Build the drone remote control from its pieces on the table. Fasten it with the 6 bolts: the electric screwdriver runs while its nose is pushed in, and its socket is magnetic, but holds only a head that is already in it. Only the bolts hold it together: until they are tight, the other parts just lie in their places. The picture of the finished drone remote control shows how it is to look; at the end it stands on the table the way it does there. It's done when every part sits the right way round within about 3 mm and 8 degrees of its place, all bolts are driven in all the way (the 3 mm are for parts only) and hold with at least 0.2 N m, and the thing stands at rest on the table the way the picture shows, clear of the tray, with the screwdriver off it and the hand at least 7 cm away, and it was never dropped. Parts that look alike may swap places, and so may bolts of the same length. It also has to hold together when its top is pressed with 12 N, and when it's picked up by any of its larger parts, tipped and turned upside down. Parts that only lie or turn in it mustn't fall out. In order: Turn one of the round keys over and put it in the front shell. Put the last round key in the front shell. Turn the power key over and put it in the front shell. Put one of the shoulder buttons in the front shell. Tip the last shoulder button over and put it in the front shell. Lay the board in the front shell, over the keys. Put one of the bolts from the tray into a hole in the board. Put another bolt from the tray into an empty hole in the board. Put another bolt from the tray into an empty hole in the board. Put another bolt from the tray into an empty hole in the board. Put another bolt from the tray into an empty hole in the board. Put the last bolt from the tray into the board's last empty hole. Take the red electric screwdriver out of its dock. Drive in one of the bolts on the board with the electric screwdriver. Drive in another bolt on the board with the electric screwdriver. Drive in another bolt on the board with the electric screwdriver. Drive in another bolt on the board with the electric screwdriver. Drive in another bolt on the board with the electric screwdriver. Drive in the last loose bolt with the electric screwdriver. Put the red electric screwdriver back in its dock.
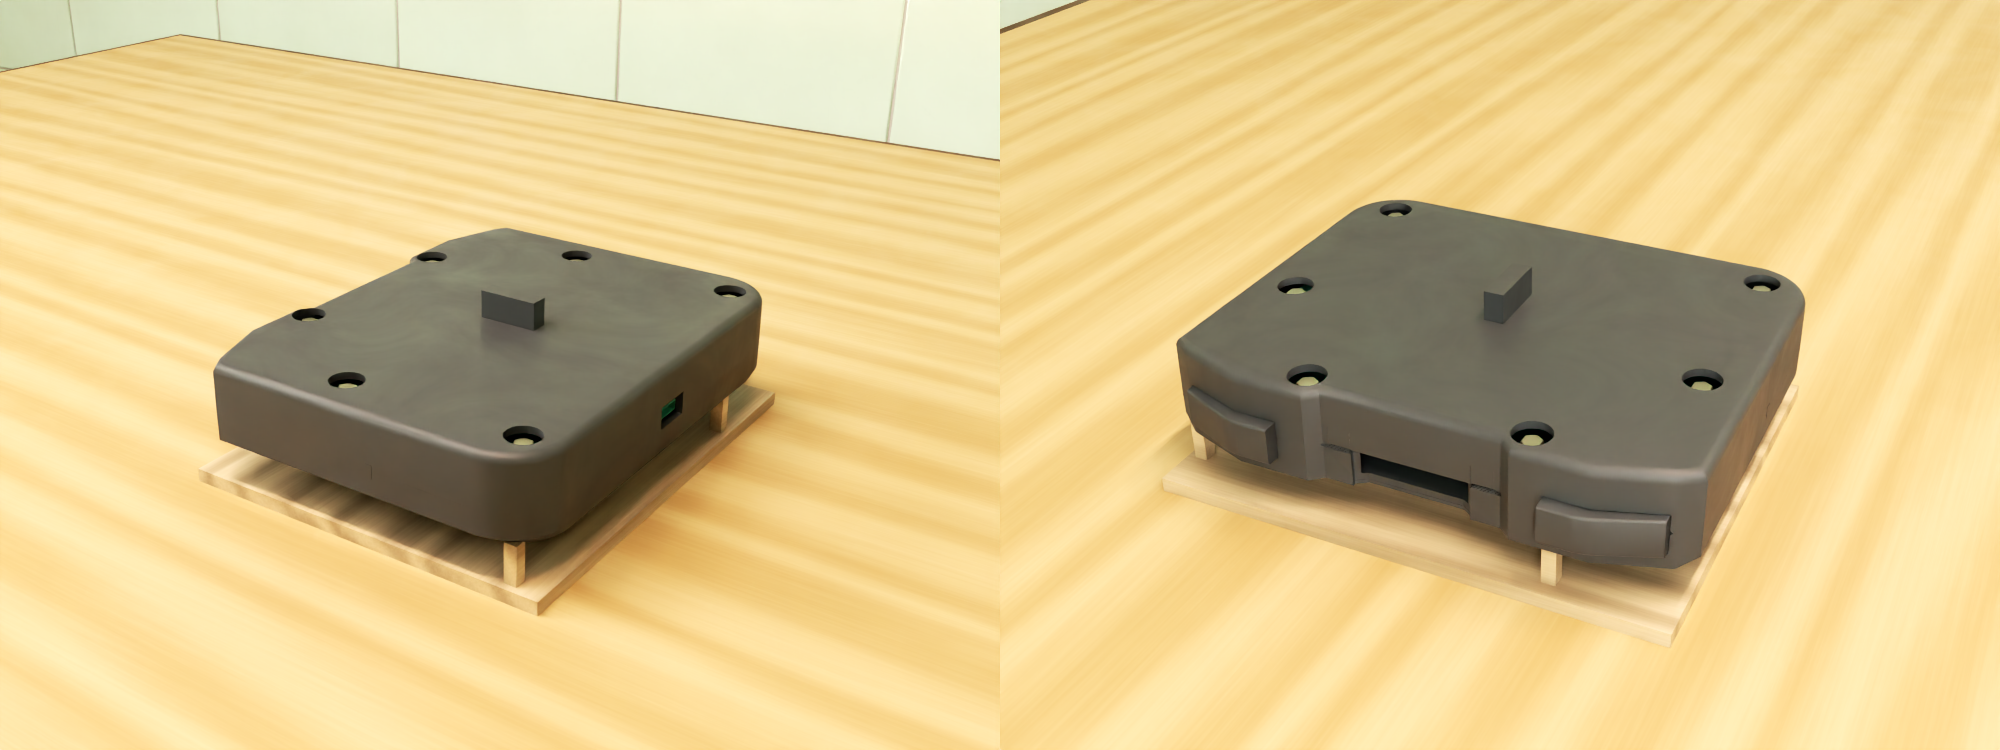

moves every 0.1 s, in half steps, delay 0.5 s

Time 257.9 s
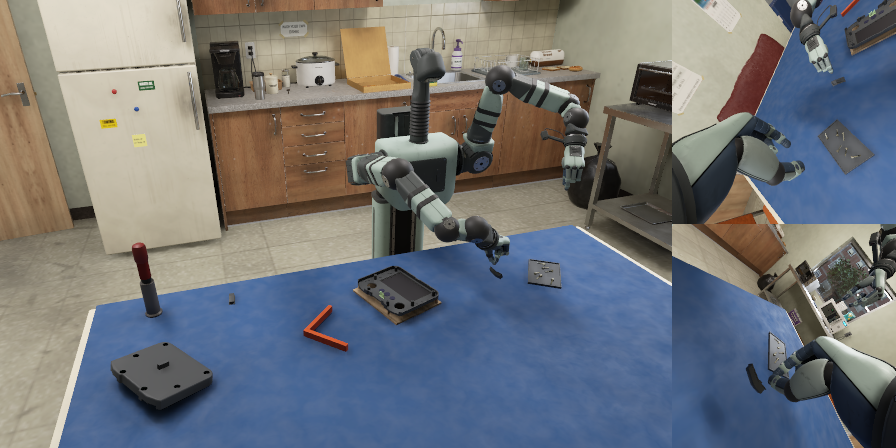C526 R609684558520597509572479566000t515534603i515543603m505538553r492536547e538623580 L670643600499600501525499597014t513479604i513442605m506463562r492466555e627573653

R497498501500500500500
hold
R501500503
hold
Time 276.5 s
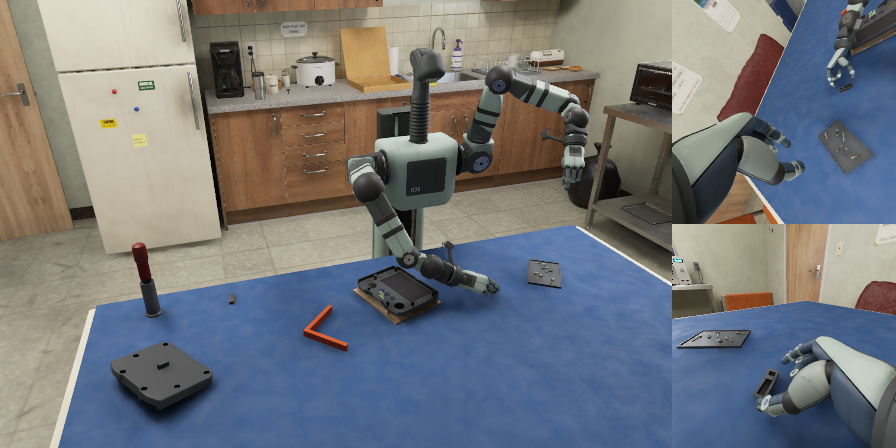C526 R605705559557563552573490432037t512505605i513573606m505537562r492534556e518631575 L670643600500600501525499597014t513479604i513442605m506463562r492466555e627573653

R503506505
R501510503
R499510502
R497510501
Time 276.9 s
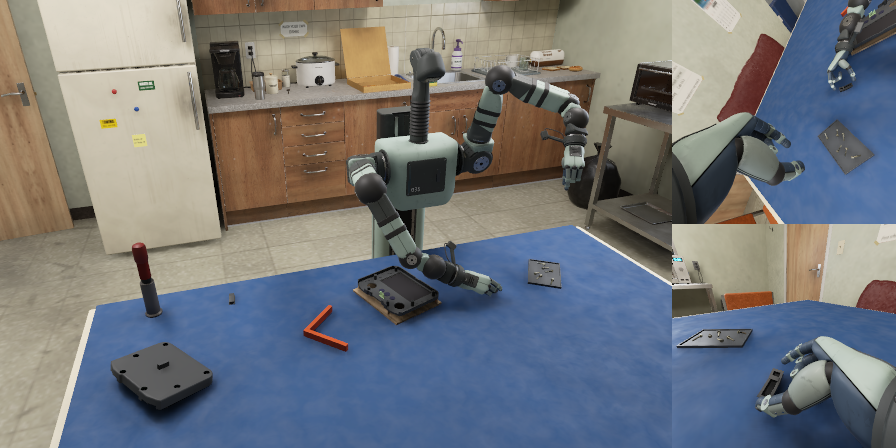C526 R607706560557563552573490432037t512505605i513573606m505537562r492534556e519632575 L670643600499600501525499597014t513479604i513442605m506463562r492466555e627573653

R497508501
R499496502
Rt497499499
hold
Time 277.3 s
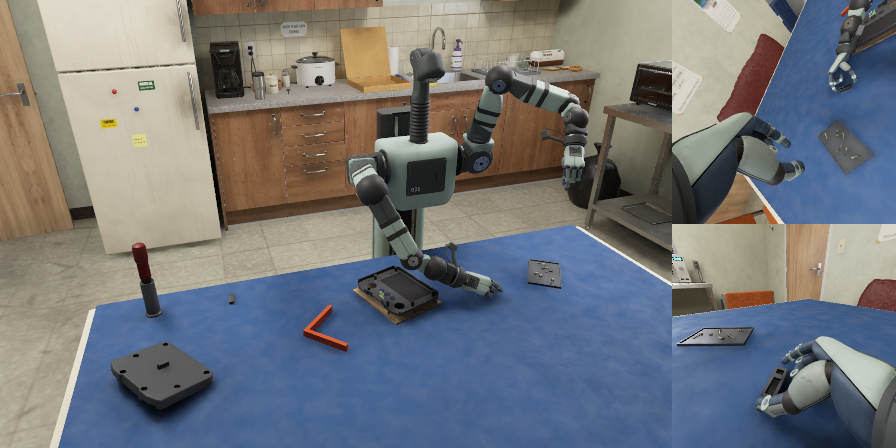C526 R608708561557563553573490432037t512505605i513573606m505537562r492534556e520633574 L670643600499600501525499597014t513479604i513442605m506463562r492466555e627573653

hold
hold
Rt500500501
hold
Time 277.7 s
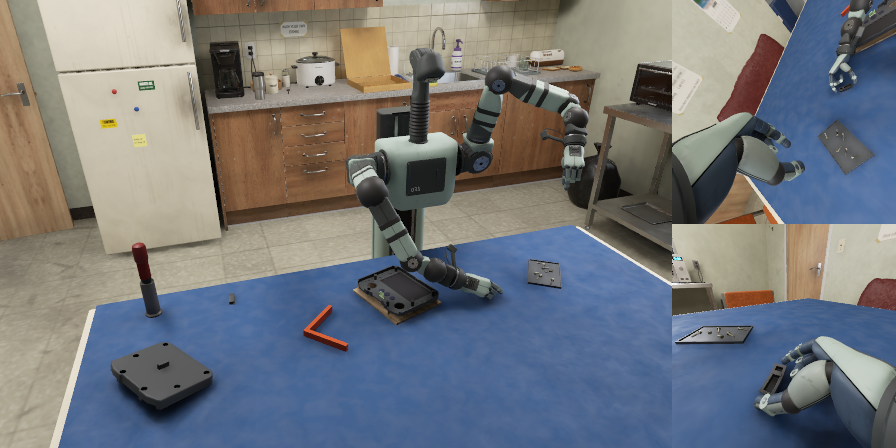C526 R608709560557563553573490432037t514506605i513573606m505537562r492534556e520634574 L670643600500600501525499597014t513479604i513442605m506463562r492466555e627573653

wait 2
Rt500502500i500498500
Ri500496500
hold
Ri500496500
Rt500502500i500496500
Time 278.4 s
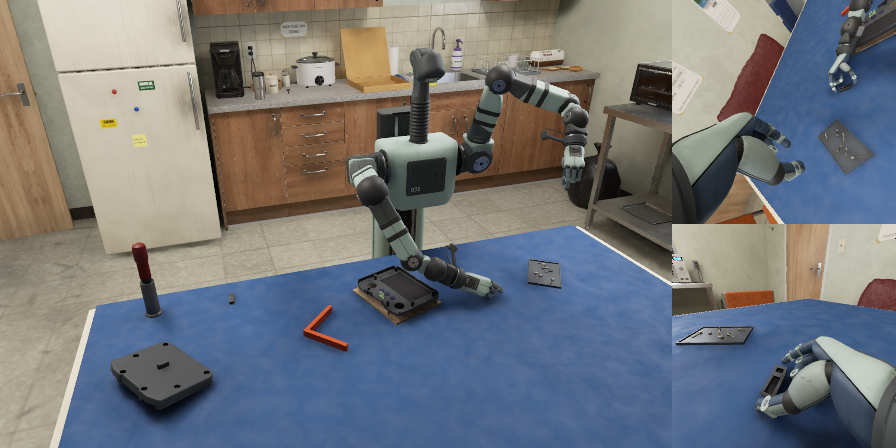C526 R608709561557563553573490432037t512505605i513573606m505537562r492534556e520633574 L670643600499600501525499597014t513479604i513442605m506463562r492466555e627573653

Ri500496500
Ri500495500
Rt500502500i500495500
Rt500503500i500494500
Ri500496500
Ri500496499r500500499
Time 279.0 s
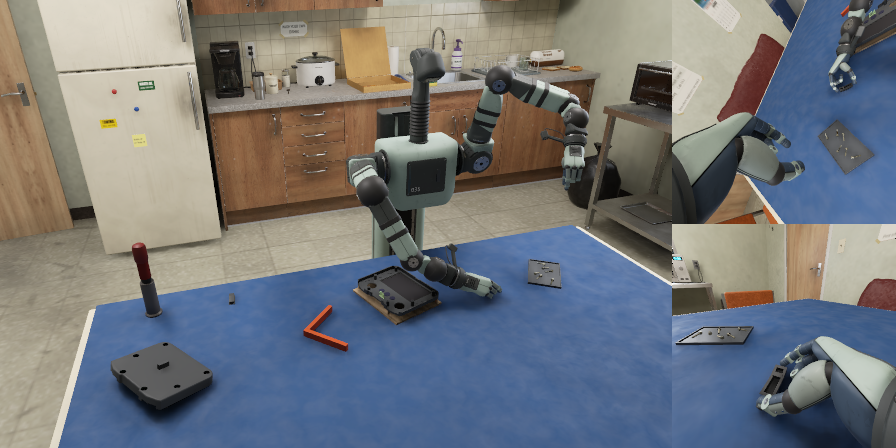C526 R608709561557563552573490432032t512507605i513568606m505537562r492534556e520633574 L670643600499600501525499597014t513479604i513442605m506463562r492466555e627573653

Rt500507499i501492498m500500498r500500498
Rt500509499i501489498m500500497
Ri501490498r500500497
Rt500511499i501489498m500500497
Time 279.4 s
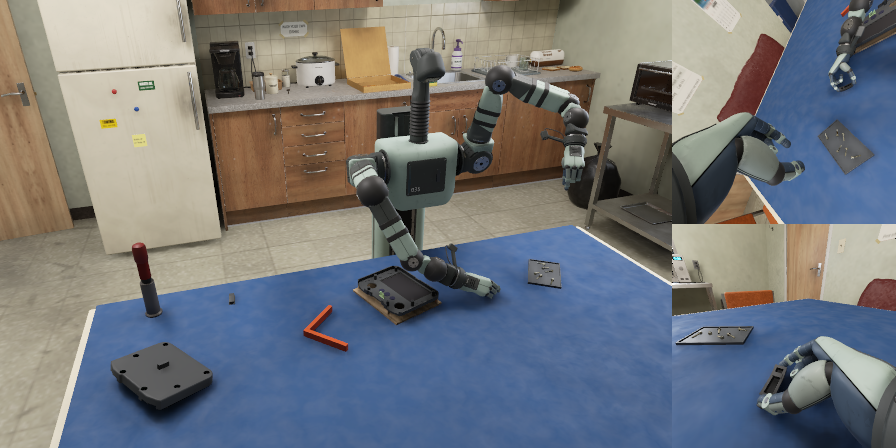C526 R608709561557563552573490432029t512508605i512563606m505537562r492534556e520633574 L670643600499600501525499597014t513479604i513442605m506463562r492466555e627573653

Rm500500497r500500498
Rr500500498
R497502503t499506499m500500497r500500498
R497494503497498501500r500500498
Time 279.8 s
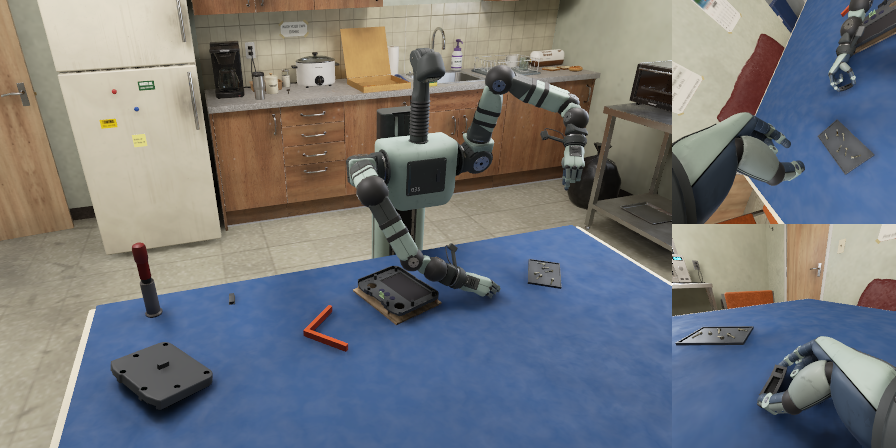C526 R608709561557563552573490432027t513509605i513562605m506537560r492534554e520633574 L670643600499600501525499597014t513479604i513442605m506463562r492466555e627573653

R497484503493496502500m500500497r500500498
R501484504482492505500t499509499i501489498r500500498
R501490504472486510500t500511499r500501498
R503494505469484511500t501511499m500501499
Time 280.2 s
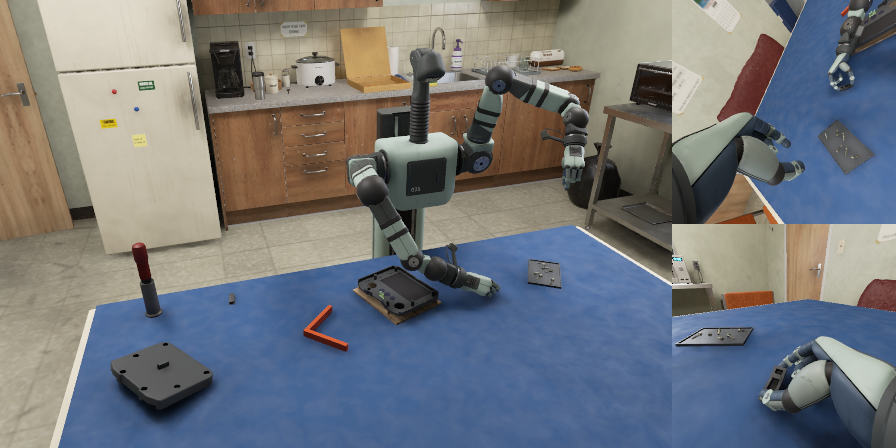C526 R608708560557563552573490432022t514513604i513560605m506537557r492534551e520633574 L670643600499600501525499597014t513479604i513442605m506463562r492466555e627573653

R502496507469484511500m500501499r500501499
R501496504469484513500r500501499
R501496504469484513500i501491498
R501498504469484513500
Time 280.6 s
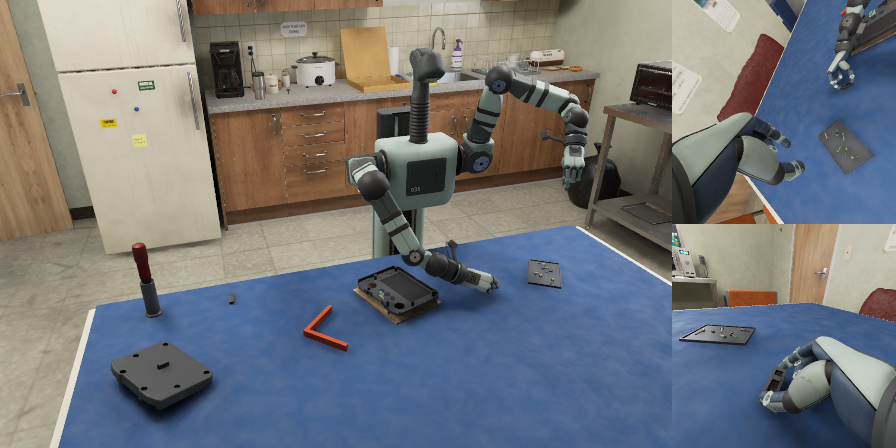C526 R608706561553570549576486437023t513512604i513558605m506537554r492534549e521630575 L670643600500600501525499597014t513479604i513442605m506463562r492466555e627573653

R501498504467484511500
R500498506467484511500
R500498506469484513500
R502498507469484513500
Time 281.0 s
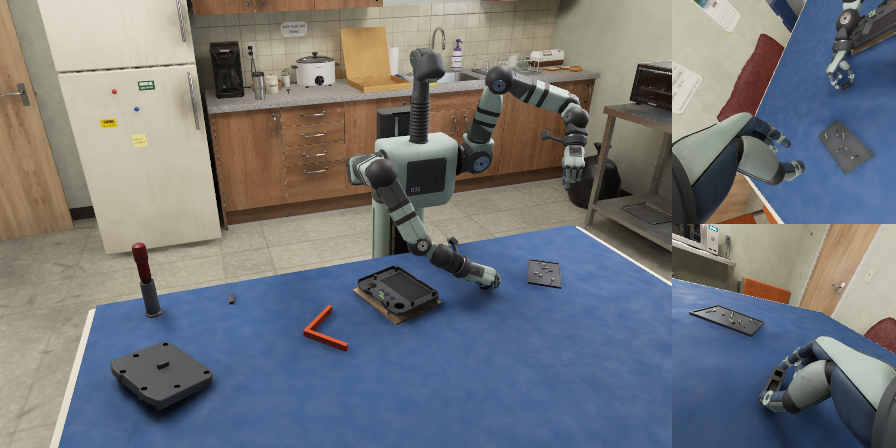C526 R608706561540584536585480451023t513512605i512557605m506538553r492536547e527622578 L670643600499600501525499597014t513479604i513442605m506463562r492466555e627573653

R503498505467484511500
R501500504469484511500
R498500506469484513500
R500498506469484513500
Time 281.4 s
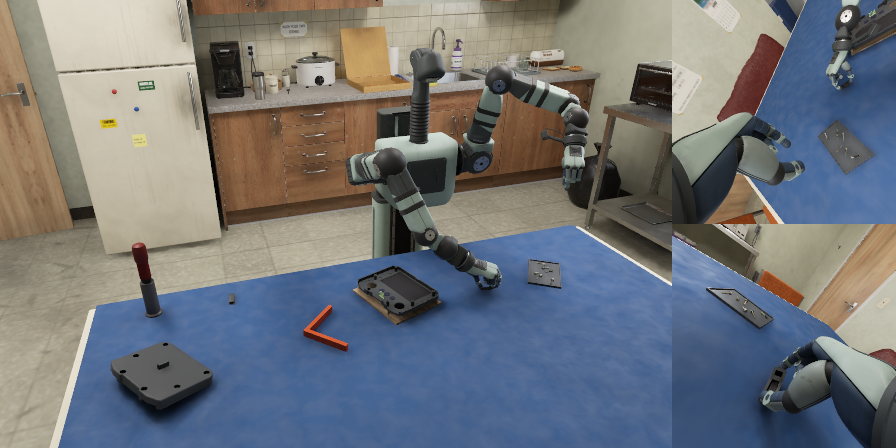C526 R608706561529594518592478467023t513512605i512557605m506538553r492536547e533615581 L670643600499600501525499597014t513479604i513442605m506463562r492466555e627573653

R500498506467484511500
R501500504467484511500
R499500504469484511500e520488517
R498500506469486511500e502492507
